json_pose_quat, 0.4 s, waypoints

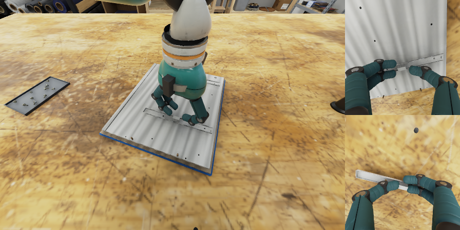R 218 -721 12, 0 0 -100, -59 81 0, 9, tips 0 -14 130, 12 9 128, -12 15 131. L 345 -14 31, -1 0 -100, -61 -79 0, 24, tips 0 21 130, 12 -19 130, -12 -20 131. Base. Head 0 55. Camera 180 0 269, 57 0 -82, 0 -100 0
{"right": {"position": [0.218, -0.721, 0.012], "rotation": [0.000, -0.311, 0.950, 0.001], "gripper": 0.009, "thumb": [0.000, -0.014, 0.130], "index": [0.012, 0.009, 0.128], "middle": [-0.012, 0.015, 0.131]}, "left": {"position": [0.345, -0.014, 0.031], "rotation": [0.001, -0.947, 0.323, 0.003], "gripper": 0.024, "thumb": [0.000, 0.021, 0.130], "index": [0.012, -0.019, 0.130], "middle": [-0.012, -0.020, 0.131]}, "base": [0.000, 0.000, 0.000], "head": [0.001, 0.962]}

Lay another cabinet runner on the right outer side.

{"right": {"rotation": [0.002, -0.318, 0.948, 0.003], "gripper": 0.000, "thumb": [0.000, -0.010, 0.129], "middle": [-0.012, 0.007, 0.126]}, "left": {"position": [0.345, -0.013, 0.038], "rotation": [-0.001, -0.946, 0.325, 0.002], "gripper": 0.023, "index": [0.012, -0.018, 0.130]}, "head": [-0.001, 0.961]}
